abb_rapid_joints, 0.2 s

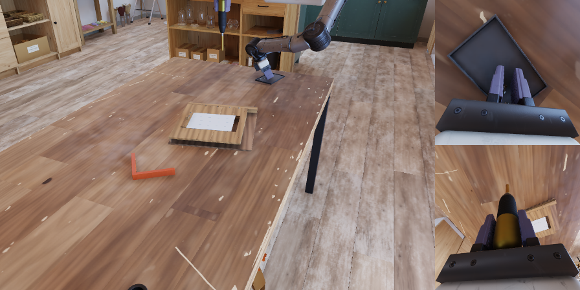R joints 85 56 -77 123 -87 99 72, 428 -241 379, -1 0 -100, 8 100 0, 36. L joints 49 -6 -111 89 69 -99 -137, 203 -62 23, -21 45 -87, 90 43 0, 16. Torso joints 418. Base. Camera 1948 346 650, -80 -32 -51, -37 93 0
T_ROB_R: MoveAbsJ [84.9,55.6,-77.4,122.9,-87.2,99.1,71.8], vmax, fine, tool0;
T_ROB_R: g_MoveTo 35.6;
T_ROB_L: MoveAbsJ [49.4,-6.1,-111.4,88.8,68.8,-99.0,-137.3], vmax, fine, tool0;
T_ROB_L: g_MoveTo 15.7;
Set_torso [418.4];
Set_base [0.0,0.0,0.0];

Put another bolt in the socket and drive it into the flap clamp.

T_ROB_R: MoveAbsJ [85.0,55.6,-77.3,122.8,-87.1,99.2,71.8], vmax, fine, tool0;
T_ROB_R: g_MoveTo 0.3;
T_ROB_L: g_MoveTo 11.6;
Set_base [0.1,0.0,0.0];
